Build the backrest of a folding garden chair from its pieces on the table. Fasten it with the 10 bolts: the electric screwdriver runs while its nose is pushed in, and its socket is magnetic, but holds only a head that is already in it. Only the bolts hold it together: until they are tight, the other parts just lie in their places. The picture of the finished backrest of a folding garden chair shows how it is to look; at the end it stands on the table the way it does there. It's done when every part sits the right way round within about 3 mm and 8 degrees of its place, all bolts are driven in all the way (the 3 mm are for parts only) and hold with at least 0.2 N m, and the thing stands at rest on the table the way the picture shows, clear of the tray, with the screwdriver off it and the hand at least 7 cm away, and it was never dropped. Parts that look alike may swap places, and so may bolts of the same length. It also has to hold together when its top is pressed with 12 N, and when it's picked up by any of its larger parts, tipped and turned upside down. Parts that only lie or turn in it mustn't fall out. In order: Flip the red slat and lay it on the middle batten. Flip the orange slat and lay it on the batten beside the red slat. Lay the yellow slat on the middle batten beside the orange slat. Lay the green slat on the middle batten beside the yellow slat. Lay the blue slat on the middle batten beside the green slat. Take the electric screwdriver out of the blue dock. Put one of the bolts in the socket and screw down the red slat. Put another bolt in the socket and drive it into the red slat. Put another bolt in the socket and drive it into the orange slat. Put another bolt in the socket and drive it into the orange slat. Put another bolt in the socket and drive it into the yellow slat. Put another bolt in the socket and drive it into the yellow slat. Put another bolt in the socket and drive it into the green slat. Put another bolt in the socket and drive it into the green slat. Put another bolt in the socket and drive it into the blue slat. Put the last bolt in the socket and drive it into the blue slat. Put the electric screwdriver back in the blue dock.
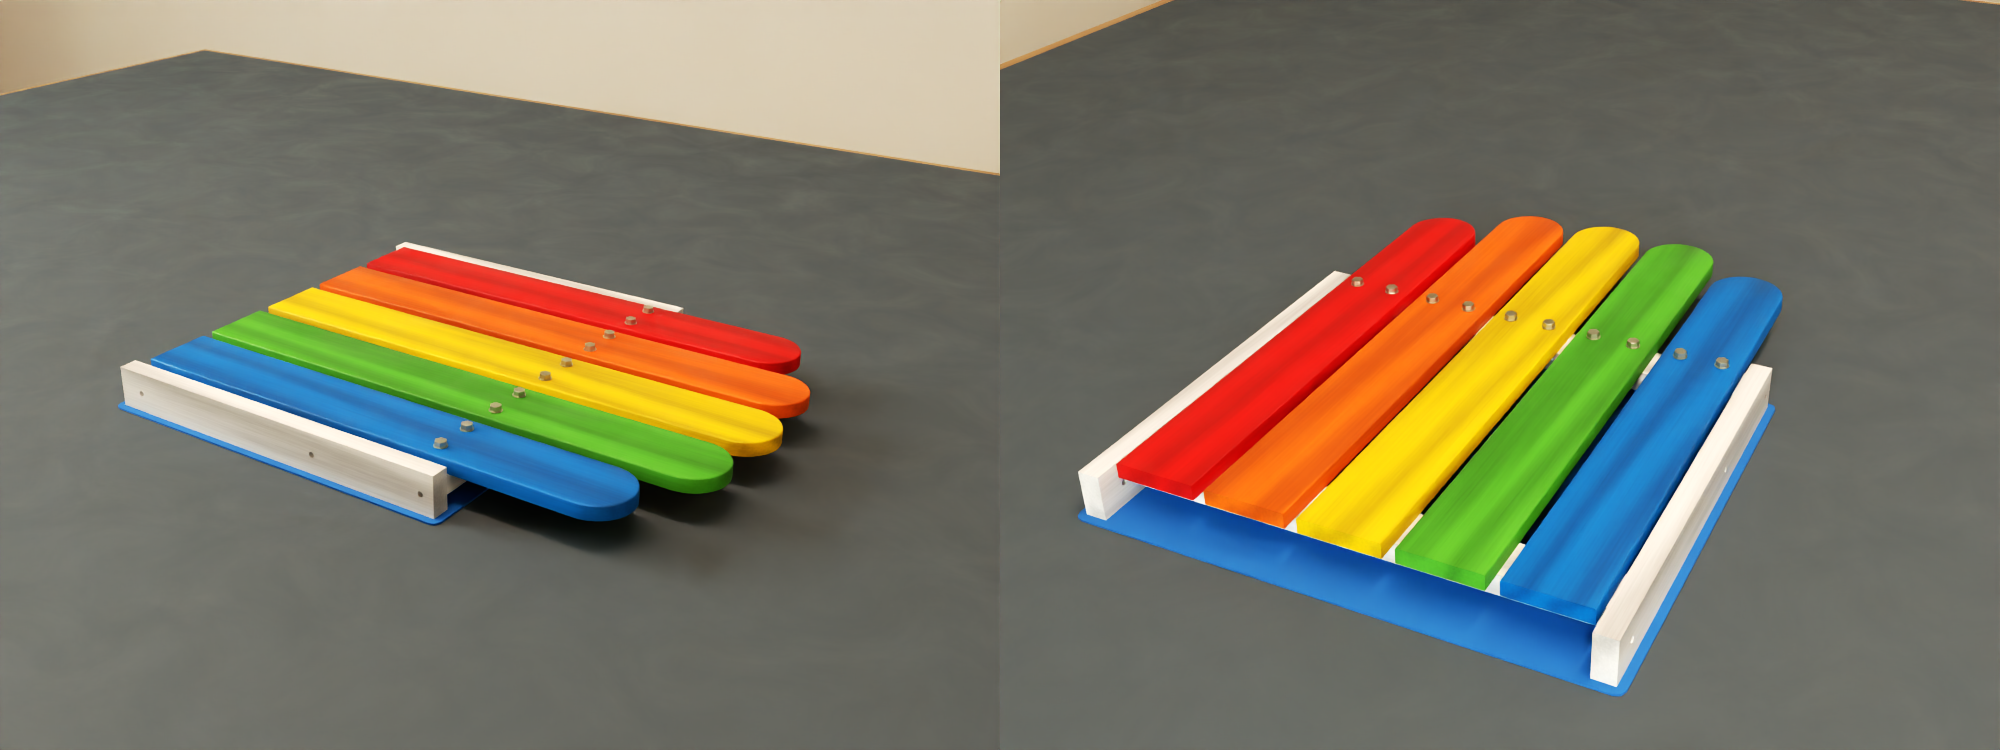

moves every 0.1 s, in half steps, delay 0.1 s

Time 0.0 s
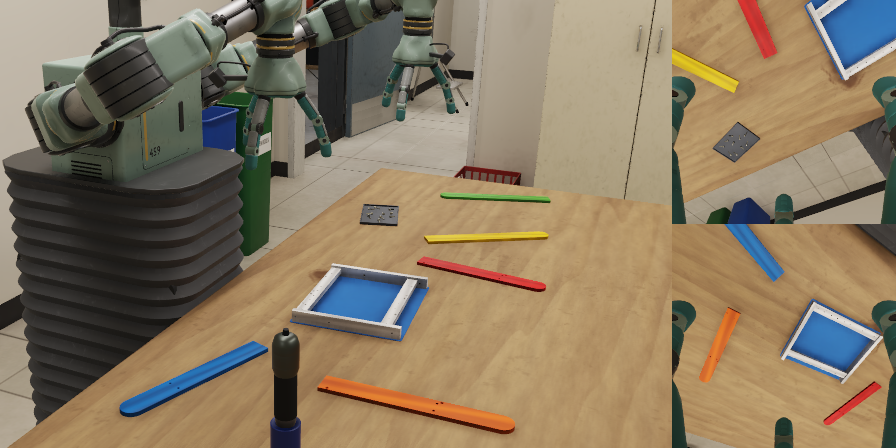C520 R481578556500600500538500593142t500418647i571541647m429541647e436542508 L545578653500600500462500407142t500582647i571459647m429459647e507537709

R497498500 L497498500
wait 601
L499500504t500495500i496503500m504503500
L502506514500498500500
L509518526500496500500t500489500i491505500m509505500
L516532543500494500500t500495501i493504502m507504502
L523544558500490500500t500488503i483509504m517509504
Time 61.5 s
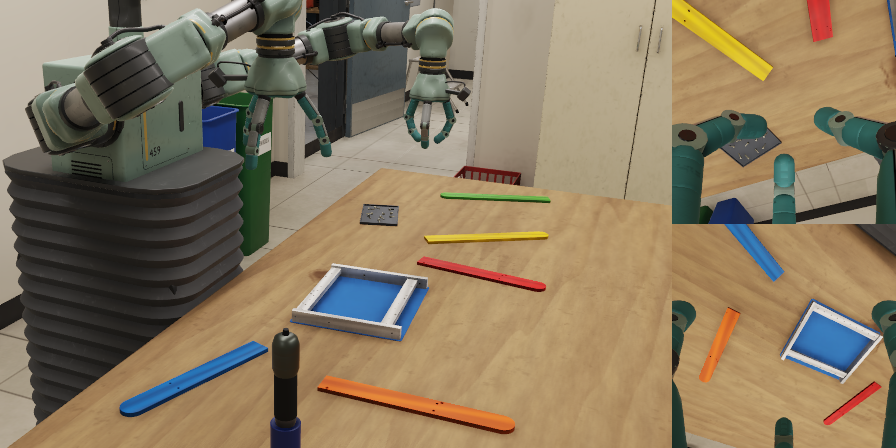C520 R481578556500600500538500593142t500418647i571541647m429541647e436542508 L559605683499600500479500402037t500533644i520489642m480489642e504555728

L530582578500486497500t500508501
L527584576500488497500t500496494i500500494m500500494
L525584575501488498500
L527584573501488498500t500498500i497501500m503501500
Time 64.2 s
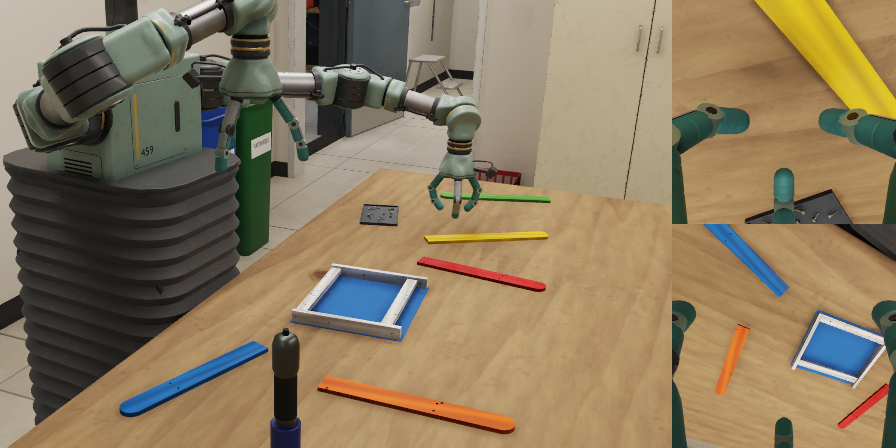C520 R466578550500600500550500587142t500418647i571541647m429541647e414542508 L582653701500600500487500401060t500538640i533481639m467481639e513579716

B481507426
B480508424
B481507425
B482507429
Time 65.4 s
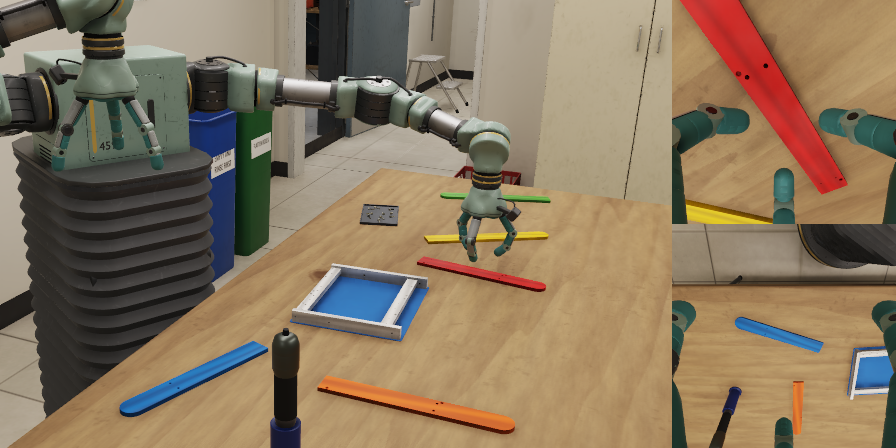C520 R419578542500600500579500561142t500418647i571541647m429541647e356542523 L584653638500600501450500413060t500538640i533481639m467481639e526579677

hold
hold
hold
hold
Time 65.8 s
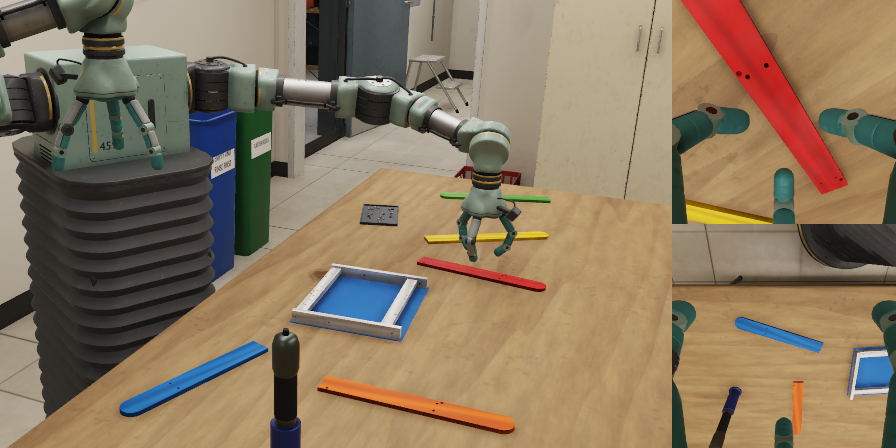C520 R419578542500600500579500561142t500418647i571541647m429541647e356542523 L584652638500600500450500413060t500538640i533481639m467481639e526579678

hold
hold
hold
hold
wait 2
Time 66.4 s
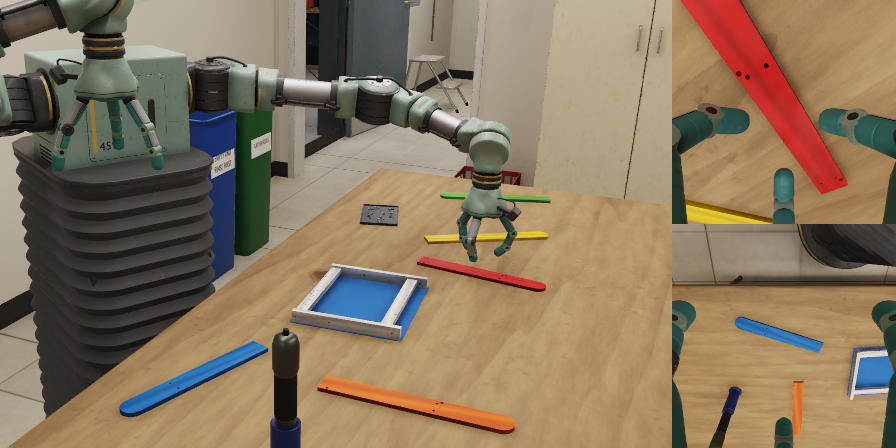C520 R419578542500600500579500561142t500418647i571541647m429541647e356542523 L584653638500600500450500413060t500538640i533481639m467481639e526579678

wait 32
L498504503
L498514506
L497528508
L497536508500500497500
L497536508
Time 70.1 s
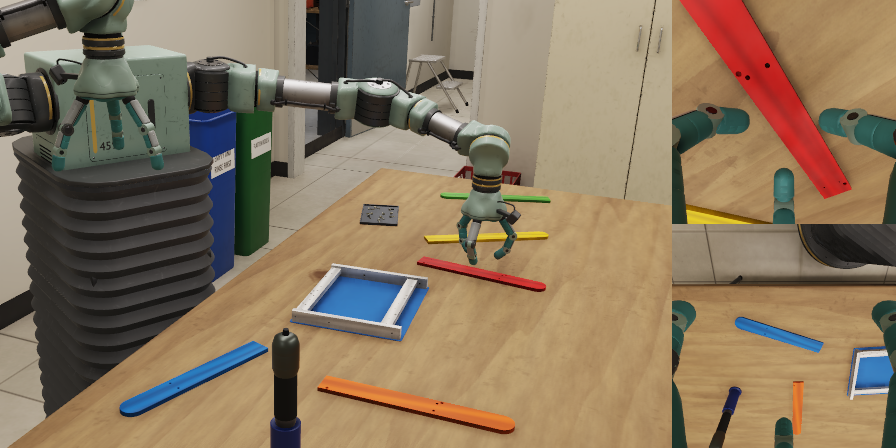C520 R419578542500600500579500561142t500418647i571541647m429541647e356542523 L584655639500600500450500413060t500538640i533481639m467481639e526580677

L498530506
L498520503
L496512499
L496504499
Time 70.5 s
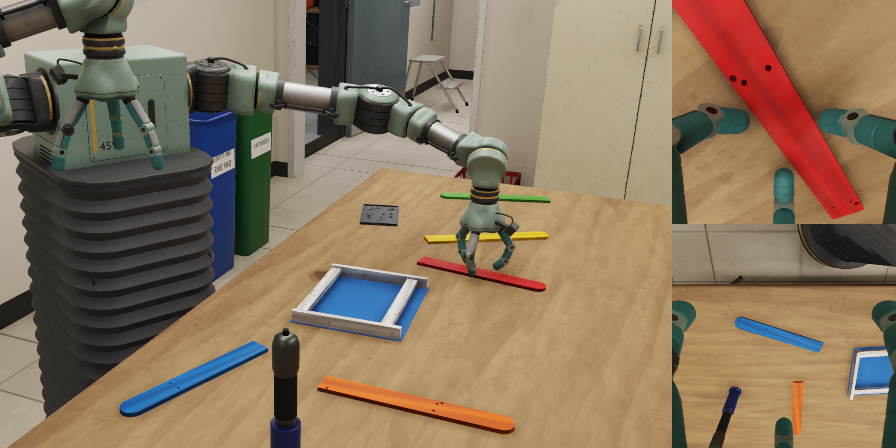C520 R419578542500600500579500562142t500418647i571541647m429541647e356542523 L584662640501600500450501413060t500538640i533481639m467481639e526584677

L496500502t500499499i499500500m501500500
L496502502i499500499m501500499
L499504502t500497497i498501497m502502497
L497506500t500498499i497502499m503502499
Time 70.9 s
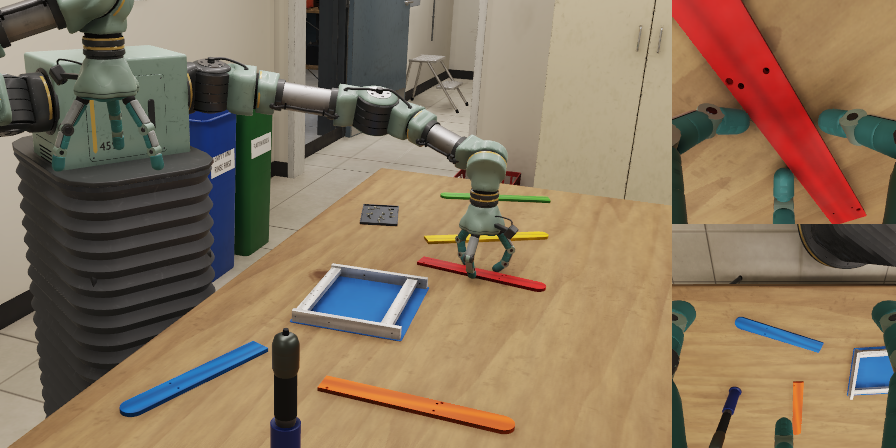C520 R419578542500600500579500561142t500418647i571541647m429541647e356542523 L584663640501600500450501413058t500537639i532481639m468481639e526585677

L497504500t500497499i496503499m504503499
L497502500t500497499i496503499m504502499
L497502500t500497500
Li497502499m503502499
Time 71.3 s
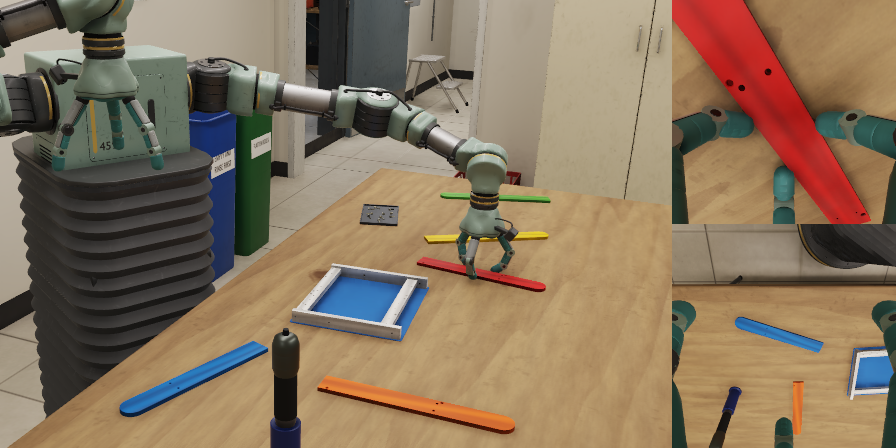C520 R419578542500600500579500561142t500418647i571541647m429541647e356542523 L584664640501600500450500413051t500535637i528483637m472483637e526586676

Lt500497499i498502499m502502499
Li498502498m502502498
Li498502498
Lt500496498i498502498
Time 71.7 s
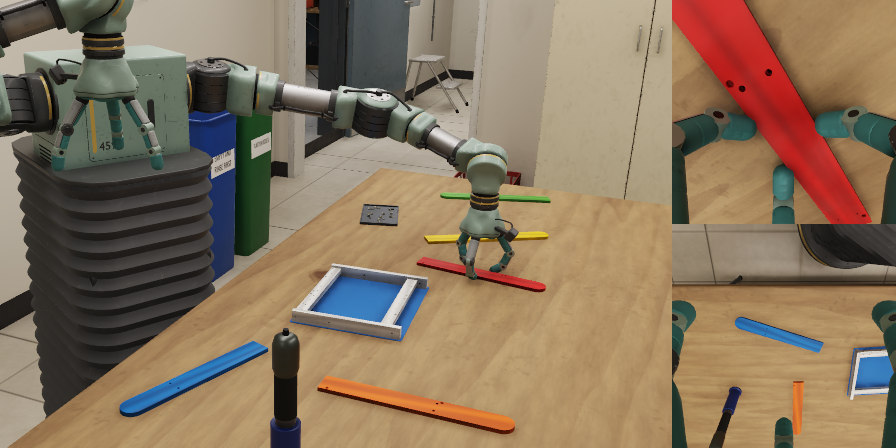C520 R419578542500600500579500561142t500418647i571541647m429541647e356542523 L585665640501600500450500413048t500535636i526484635m474484635e526586676

Lm501502498
Li499502498
Lt500496498
L496496502m501501499
L496488502
L496474502
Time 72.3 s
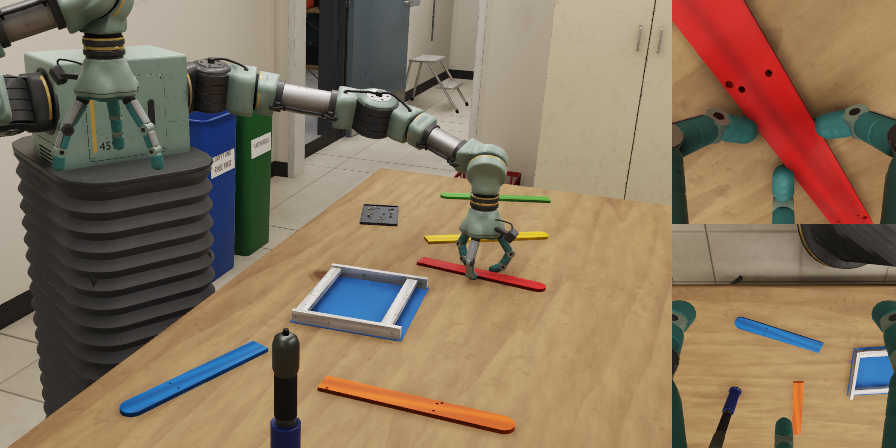C520 R419578542500600500579500561142t500418647i571541647m429541647e356542523 L585665640501600500450501413047t500534635i526484634m475484634e526586676

L496456502
L494442501
L496444502
L496456499
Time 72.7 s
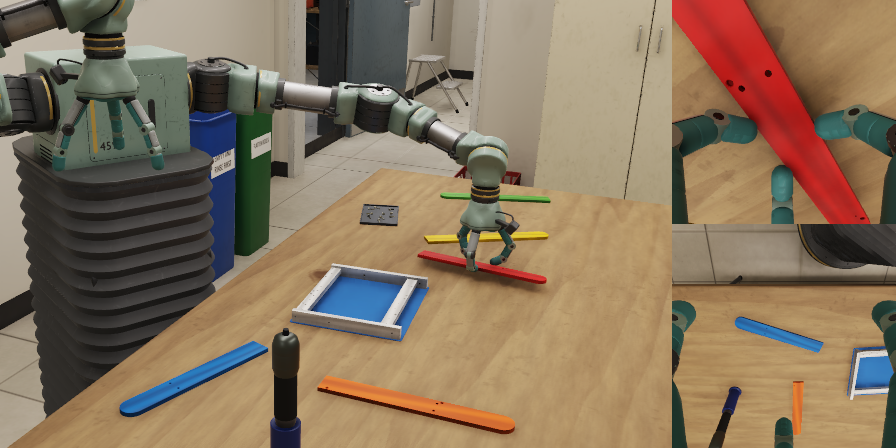C520 R419578542500600500579500562142t500418647i571541647m429541647e356542523 L584658640501600500451501413047t500534635i526484634m475484634e526581679

L497474500
hold
hold
hold
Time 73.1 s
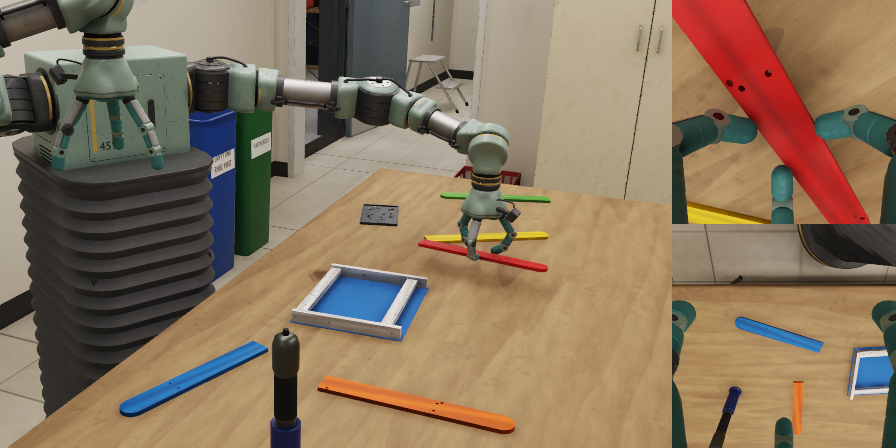C520 R419578542500600500579500561142t500418647i571541647m429541647e356542523 L585654640501600500450501413047t500534635i526484634m475484634e526580679

hold
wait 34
B500500503
B500499509
B500498519
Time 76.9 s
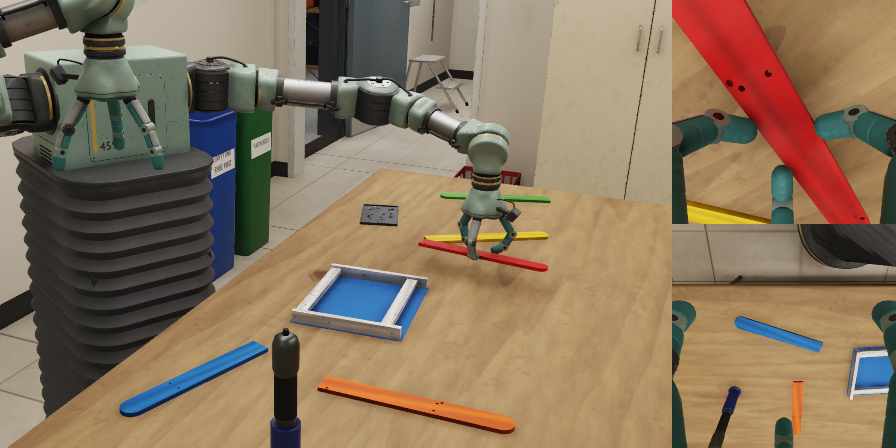C520 R420578542500600500578500562142t500418647i571541647m429541647e357542523 L585654642501600500451501413047t500534635i526484634m475484634e526580681

B500497530
B500497540
B500496548
B500495556
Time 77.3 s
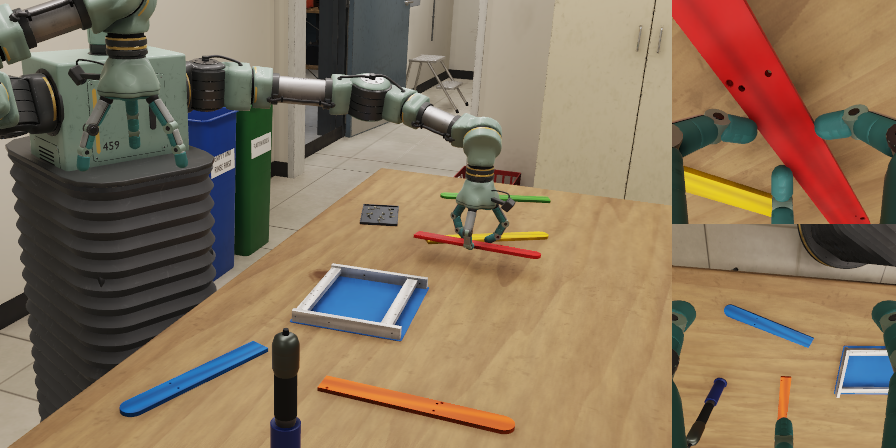C520 R430578546500600500571500570142t500418647i571541647m429541647e370542519 L583654662501600500461501408047t500534635i526484634m475484634e521580694

B500494563
L496494499 B501494570
B501494575
B500493580
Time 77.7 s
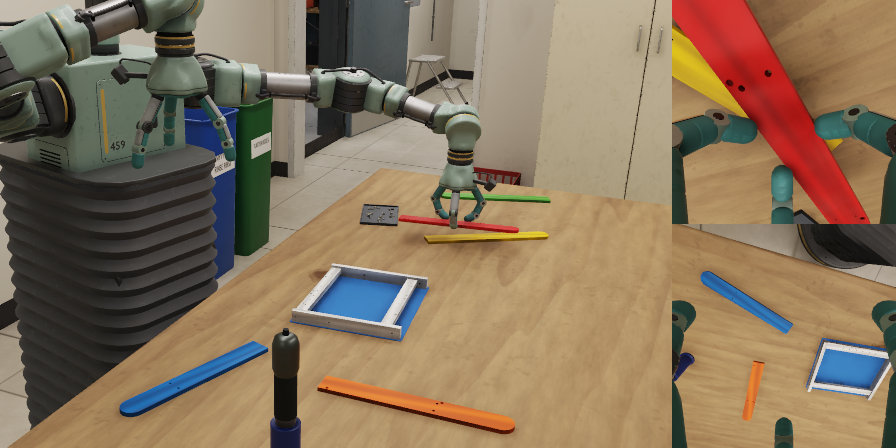C520 R448578555500600500556500583142t500418647i571541647m429541647e394542517 L575654699501600501480501402047t500534635i526484634m475484634e508580718

B500493583
B501493585
B501493585
B500492585
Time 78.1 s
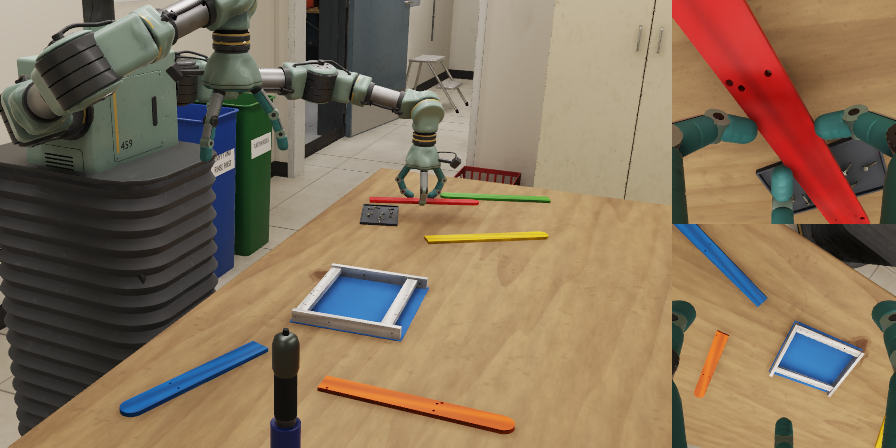C520 R467578571500600500535500594142t500418647i571541647m429541647e423542521 L556654741501600501504501400047t500534635i526484634m475484634e486579743

B500492583
B500493579
B501494575
B501494570
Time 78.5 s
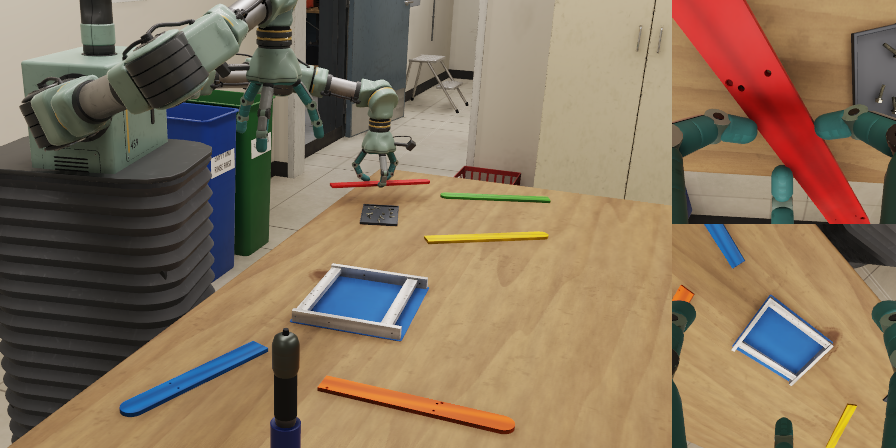C520 R481578589500600500512500599142t500418647i571541647m429541647e450542530 L529654775501600501526501404047t500534635i526484634m475484634e460579762

B500494564
B500495556
B500496547
B500497538
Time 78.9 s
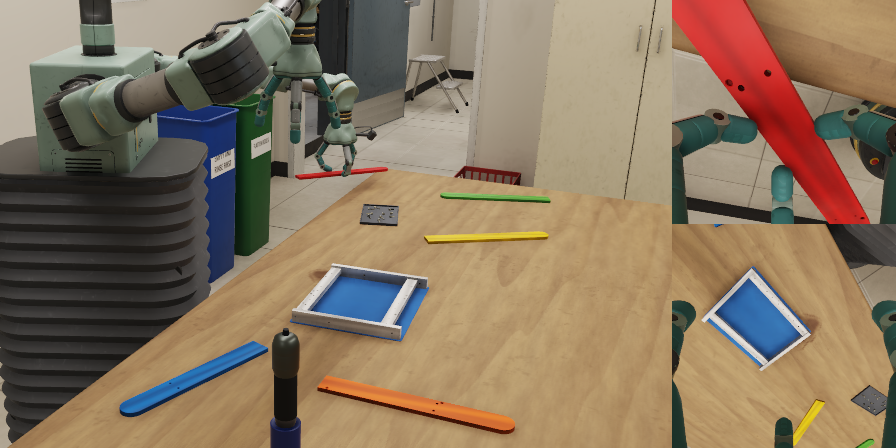C520 R488578604500600500496500600142t500418647i571541647m429541647e467542541 L504654796500600501542501409047t500534635i526484634m475484634e439579771

B500498529
B500498520
hold
hold
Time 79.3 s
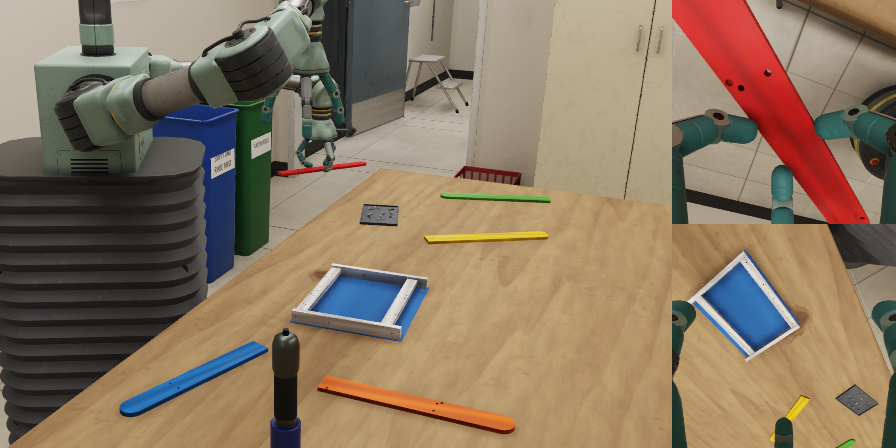C520 R490578610500600500489500599142t500418647i571541647m429541647e473542546 L494654803500600501548501412047t500534635i526484634m475484634e430580773

hold
hold
hold
hold
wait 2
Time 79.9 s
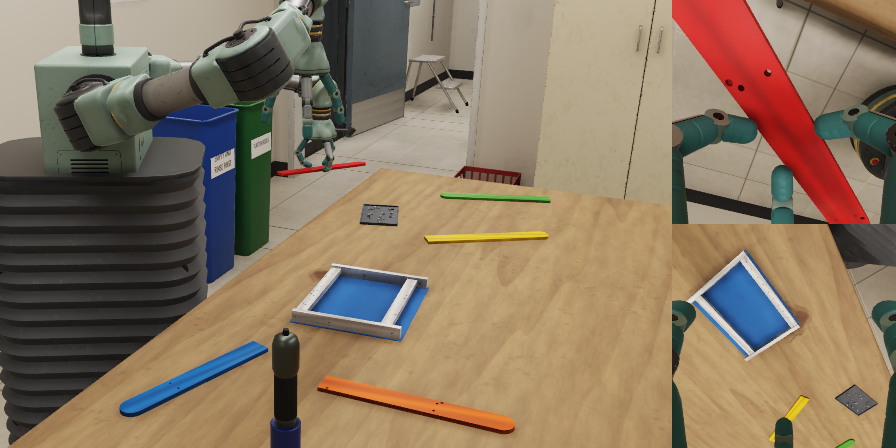C520 R490578610500600500489500599142t500418647i571541647m429541647e473542546 L495654802500600501548501412047t500534635i526484634m475484634e431580773

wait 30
Li499501500
hold
Li499502500
Lt500494496i496504496m504504496
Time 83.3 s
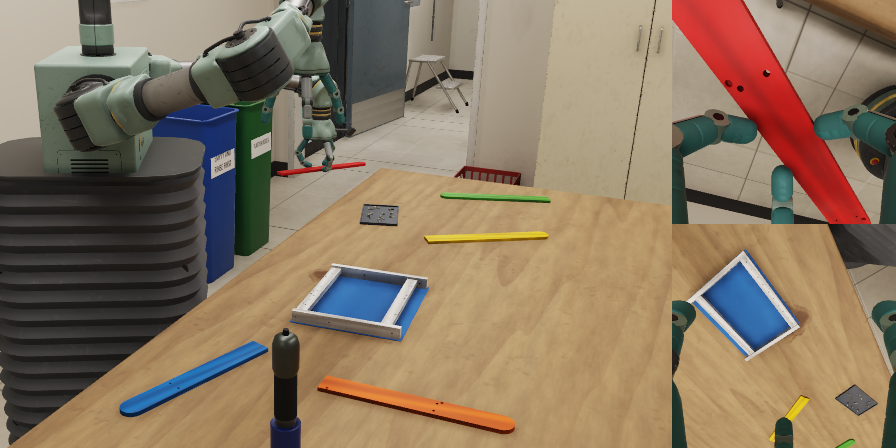C520 R490578610500600500489500599142t500418647i571541647m429541647e473542546 L495654802500600501548501412047t500533635i525483634m475484634e431580773

hold
Lt500494497m503504497
hold
hold
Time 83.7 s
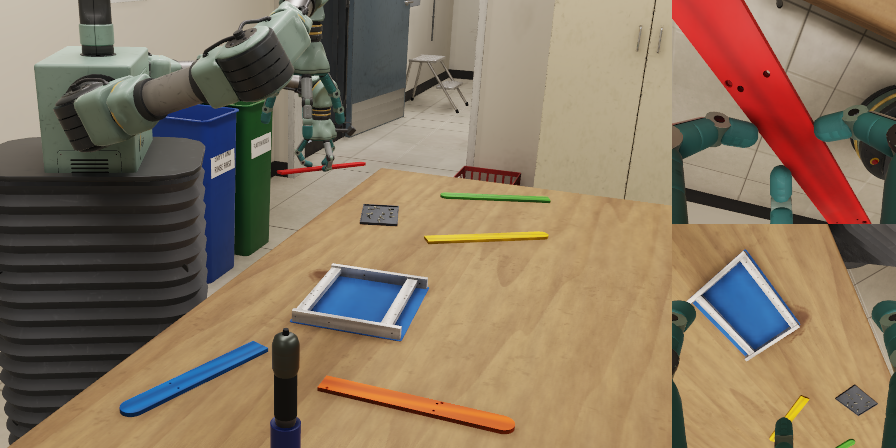C520 R490578610500600500489500599142t500418647i571541647m429541647e473542546 L495654802500600501548501412044t500533633i523483632m477484632e431580773

R497498498500498500500t500503500i497499500m503499500 L498494496
R498498499506490499500t500505502i493496503m507496503 L498488496
R499498502510476500500t500512504i485491505m515491505 L497478493500498500500
R499498504518456498500t500520504i474485505m526485505 L497464483496494499500
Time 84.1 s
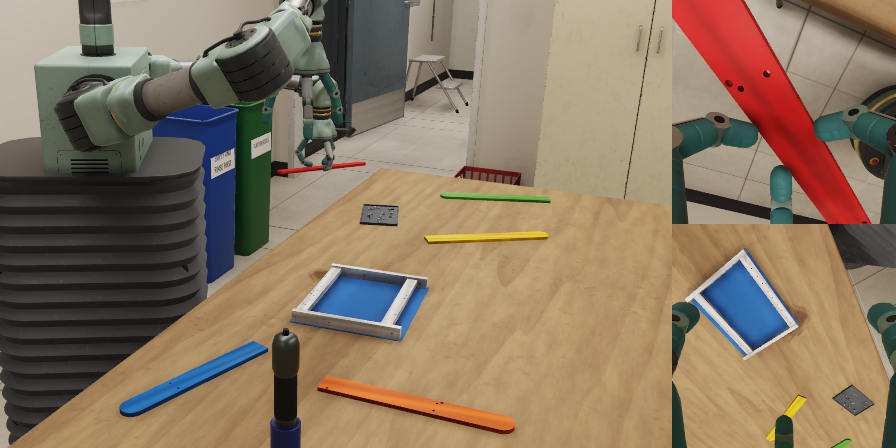C520 R490578610500600503484497599134t500424649i564537649m436537649e473543545 L495653802500600501548501412044t500533633i523483632m477484632e430579773

R501500506525438496500t500521503i473484503m527484503 L499452470491490499500
R503500510533420492500t500519501i475486500m525486500 L498440452486484500500
R504500512539408486500t500512499i485491498m515491498 L496432433479478502500
R506502516542402479500t500512497i485492494m515492494 L497428414473470503500
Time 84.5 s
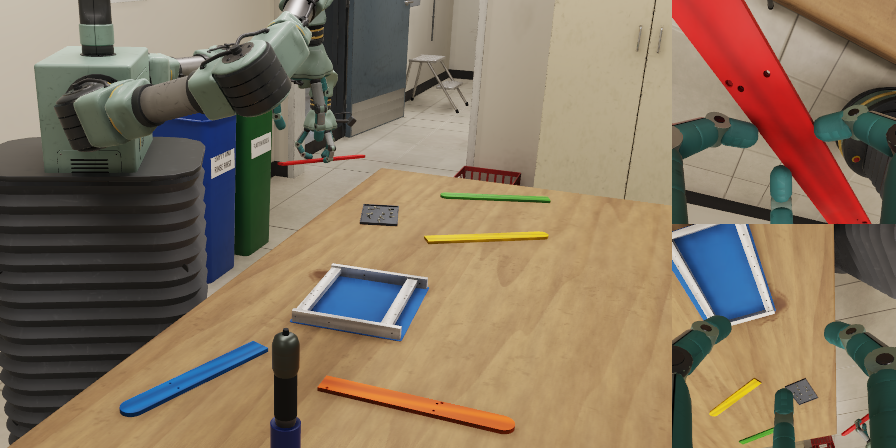C520 R491578613499598520442483580071t500448651i534520651m466520651e472549540 L495643795501600493555494417044t500533633i523483632m477484632e428574775

R506502516543400474500t500499495i510506495m490506495 L498428403469466505500
R506504516543402467500t500489497i521512497m479512497 L498432396468464507500
R505504513545404461500t500506498i504502499m496502499 L497436394467464508500
R505506513545408454500t500505499i502501499m498501499 L497438394466464510500
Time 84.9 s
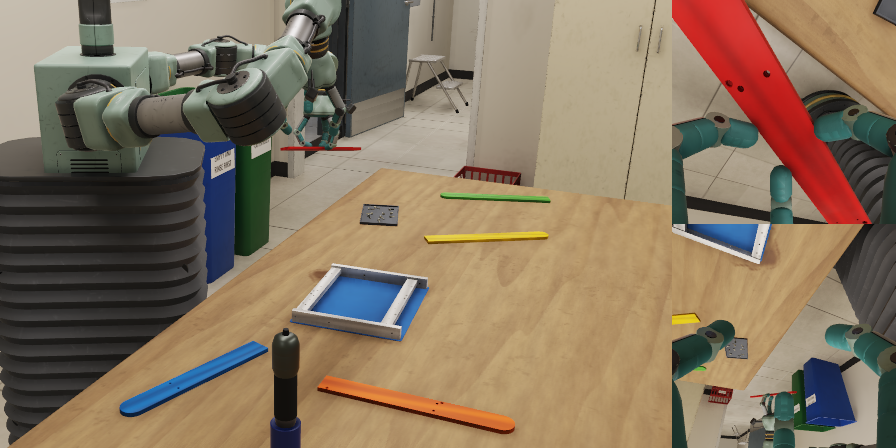C520 R493579617496589545405483526087t500447647i544525648m456525648e471559534 L495632777501597475572482433044t500533633i523483632m477484632e425571777

R505506513546410449500t500496499i506503499m494503499 L497438394465464512500
R506506516546414442500 L497438394465464514500
R506508516547418438500t500498500i502501500m498501500 L497438394465464514500
R506508516549424432500t500501500i501500500m499500500 L496440392466466517500
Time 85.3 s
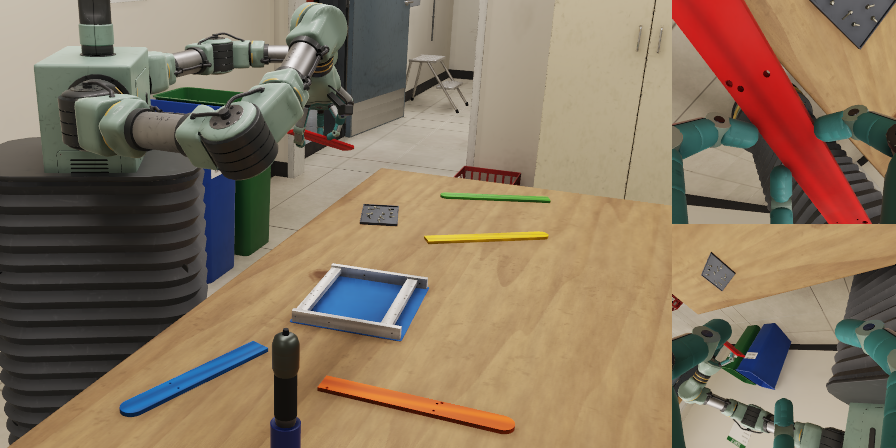C520 R494580621494575566406517472094t500445647i547527647m452527647e468571528 L495621757501589455587477456044t500533633i523483632m477484632e423570777

R504510515548428429500t500504500i497498500m503498500 L494442391464466519500
R503510517550434423500t500503500i496498500m504498500 L496444389463468521500i499504499
R504512518550438420500t500508499i490494499m510494499 L494446388464468523500
R506512519550446416500t500517498i479488496m521488496 L494448388464470523500
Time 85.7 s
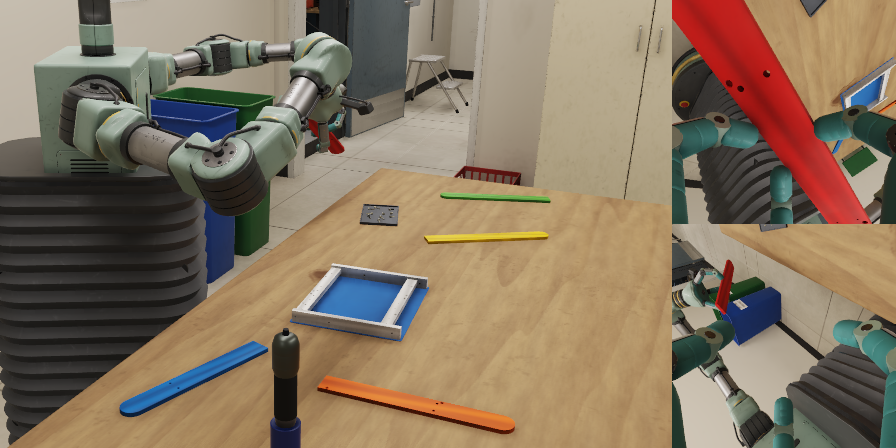C520 R495581625492555583443566451082t500451646i542524647m458524647e465584525 L494611737502578437596481479044t500533633i523483632m477484632e423572778

R507512517550450413500t500526495i469483491m531483491 L495450386464470526500
R506512519551458408500t500497501i504503501m496503501 L494452388463472528500
R504514518550464406500 L494454388462474529500e512516494
R503514520551470401500 L493456389462476532500
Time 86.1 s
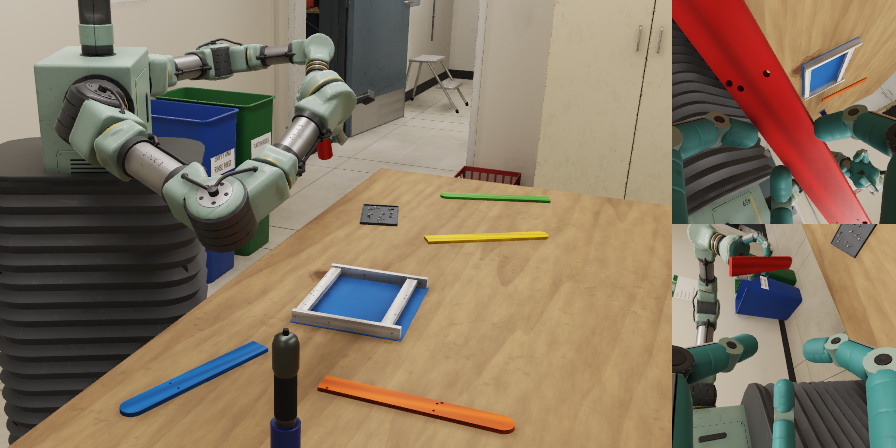C520 R497583628491532594501595468061t500458646i532519646m468519646e461599526 L494602717502563422600495499044t500533633i523483632m477484632e424575777

R503514520550476403500 L494456388461476534500
R504514518547482410500 L495458386462478537500
R505512513540488423500 L495460386462480537500
R503508510531494439500i501500500 L495462386462482537500
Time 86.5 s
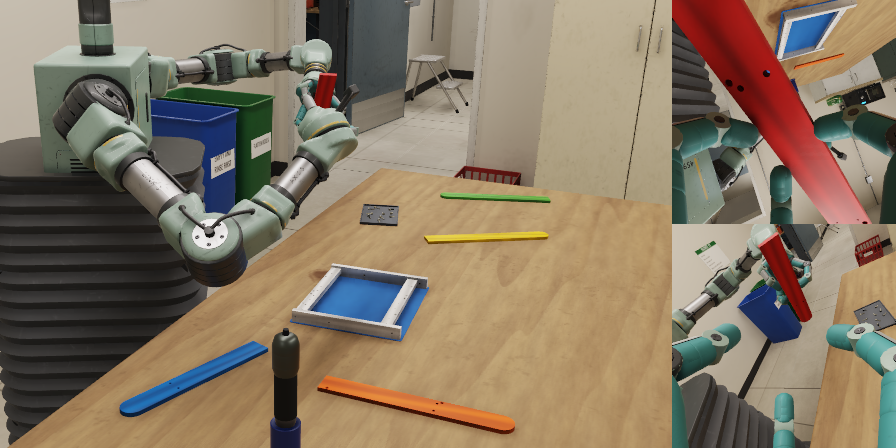C520 R498585632490508599555584498077t500453647i540523647m460523647e458614532 L493594696502544410598519511044t500533633i523483632m477484632e427579775

R501506508521498456500m499500500 L494466385461484538500
R498502506513498475500 L493468382461486538500
L494472381461490541500
L496474382461492541500e549540462
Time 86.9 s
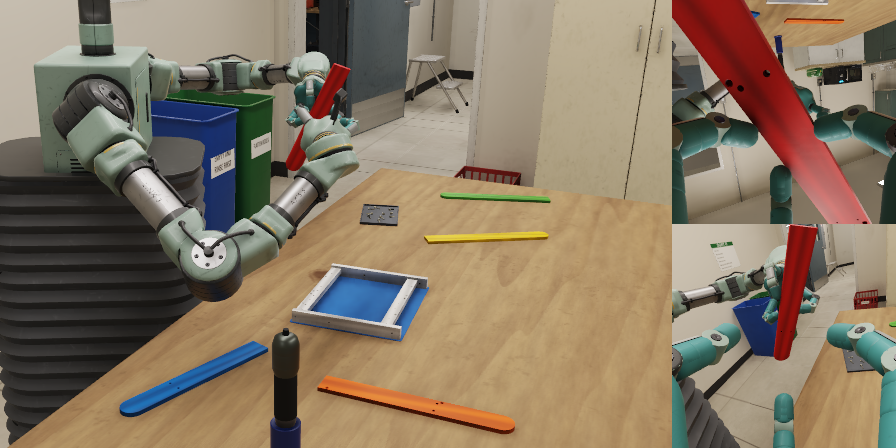C520 R498586633490500599570571507077t500453647i540523647m459523647e457620535 L493588675502522402589544512044t500533633i523483632m477484632e433586771

L496476384462494539500
L497476394466494537500
L494478408471496531500
L495482430478498524500
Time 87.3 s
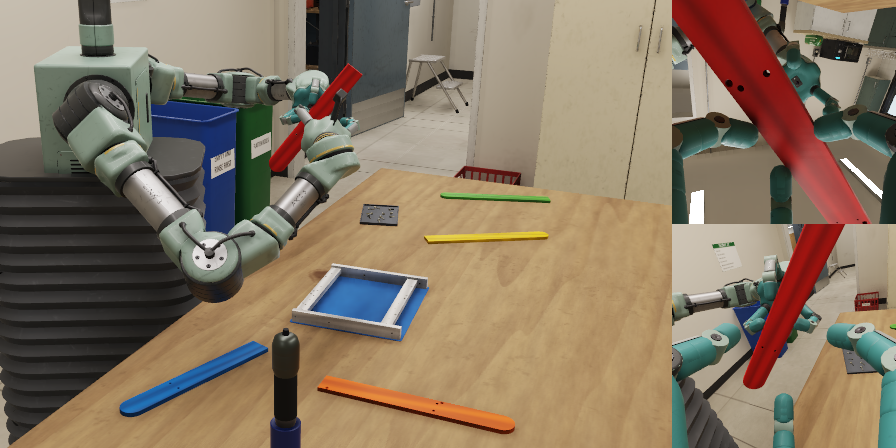C520 R498586633490500599570571507077t500453647i540523647m459523647e457620535 L493584657503503400577564504044t500533633i523483632m477484632e440591766

L496488450484500516500
L499492474491500509500
L498496489495500504500
hold
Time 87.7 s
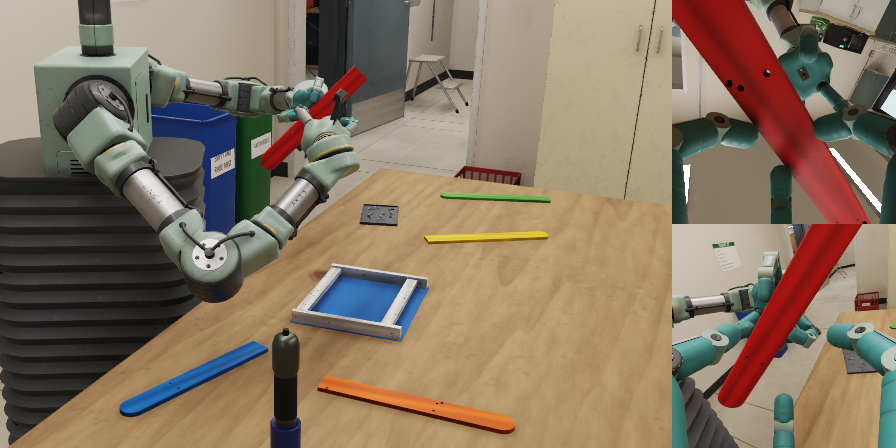C520 R498586633490500599570571507077t500453647i540523647m459523647e457620535 L493582649503494400570571498044t500533633i523483632m477484632e444596760

hold
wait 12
R498498503
R496498509
R495496521
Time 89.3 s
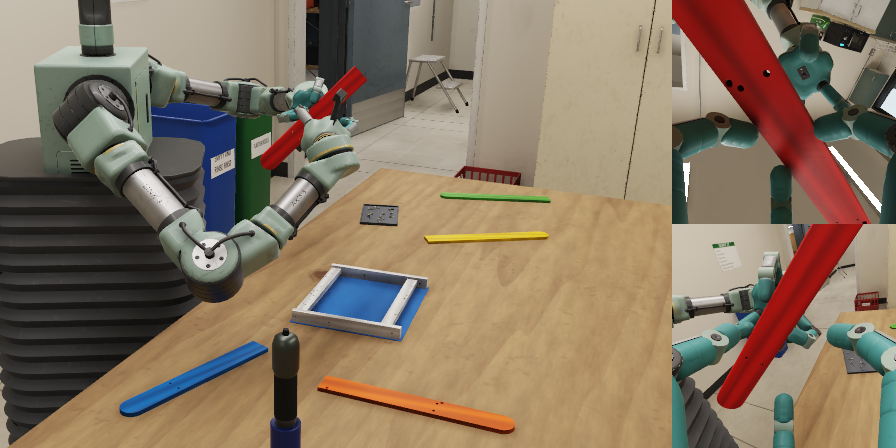C520 R498586633490500599570571507077t500453647i540523647m459523647e457620535 L492582649503494400571571498044t500533633i523483632m477484632e444596760

R493496534502498501500
R493496541
R493496544503498502500
R494496543
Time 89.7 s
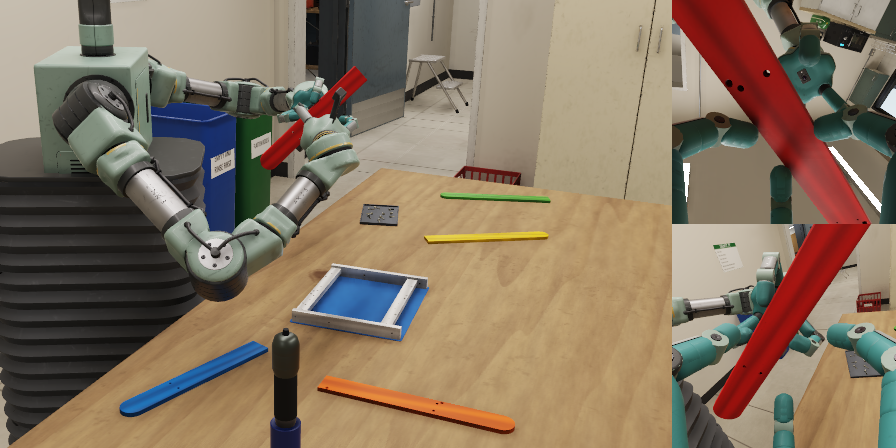C520 R497586639489499599570571509077t500453647i540523647m459523647e459621540 L493582649503494400571571498044t500533633i523483632m477484632e444596760

R494496540
R493496534
R494496525
R494498518
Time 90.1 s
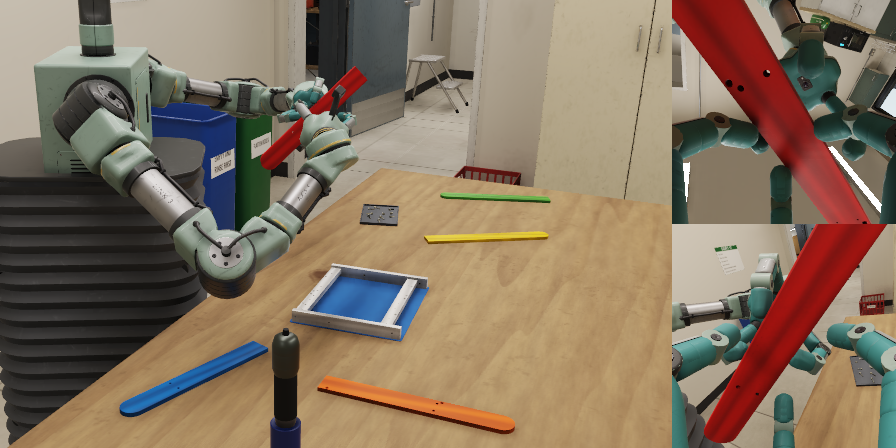C520 R497586646488498599569572509077t500453647i540523647m459523647e462622544 L493582649503494400571571498044t500533633i523483632m477484632e444596760

R496498509
hold
hold
Rt500505500i496498500m504498500
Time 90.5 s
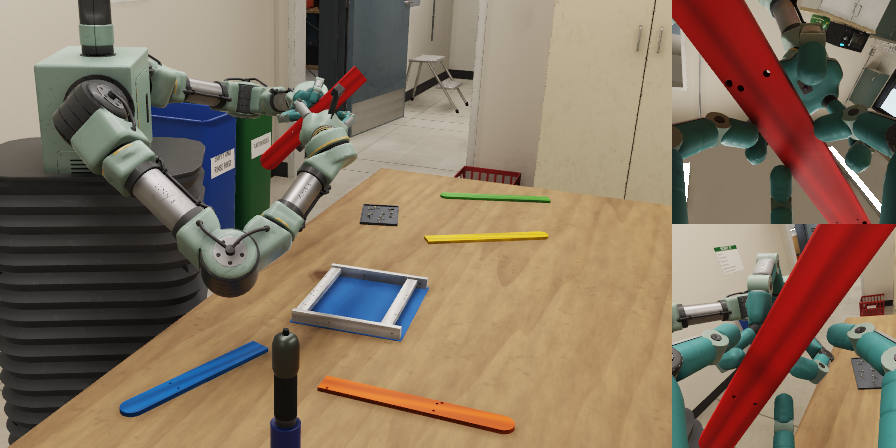C520 R496586648488498599569572509077t500453647i540523647m459523647e462622544 L492582649503494400571571498044t500533633i523483632m477484632e444596760

hold
Rt500505500i496498500m504498500
Rt500503499i496498499m504498499
Rt500507498i491495498m509495498
Rt500501500i499500500m501499500
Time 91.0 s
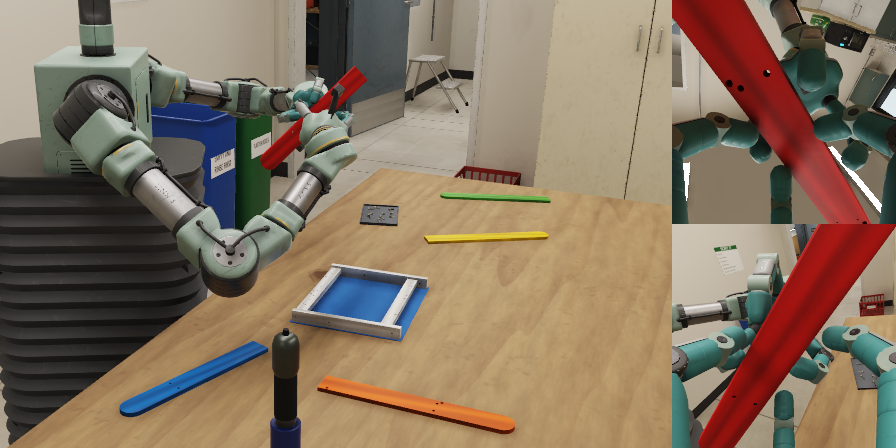C520 R496586648488498599569572509066t500459646i535521646m464521646e462622544 L492582649503494400571571498044t500533633i523483632m477484632e444596760

Ri500500501m500500501
Rt500502500i497498500m503498500
Rt500508499i491494498m509495498
Rt500511497i487492496m513492496
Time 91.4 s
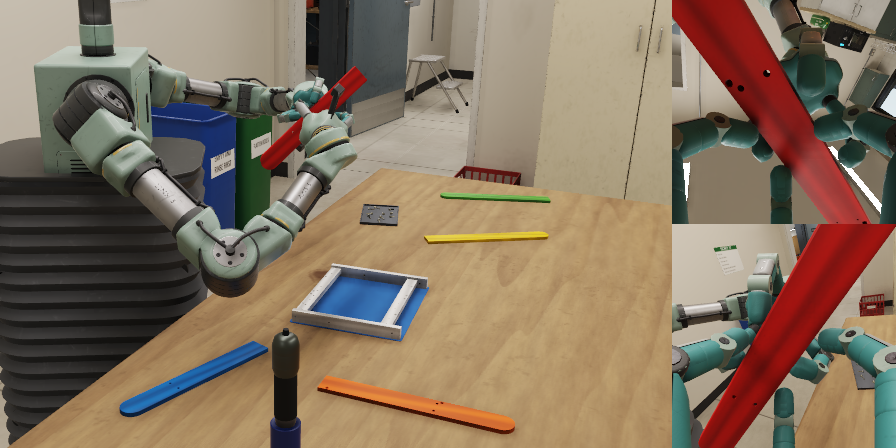C520 R496586648488498599569572509058t500462646i532518646m468518646e462622544 L492582649503494400571571498044t500533633i523483632m477484632e444596760

Rt500507499i492495498m508496498
Rt500508498i493495498m507495498
Rt500508498
Rt500511498i493495498m507494498
